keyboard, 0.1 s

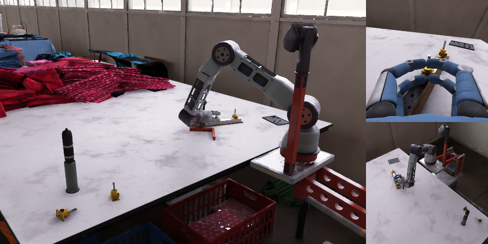R 193 580 1792, 63 20 75, 78 -9 -62, 0, tips 18 -8 130, 18 7 130, -18 10 131, -18 -10 131. Base. Camera 635, 1 33 94, 100 -2 0

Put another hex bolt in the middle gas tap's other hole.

> z5 thumb 0 -1 0 index 0 2 0 middle 0 1 0 ring 0 -2 0
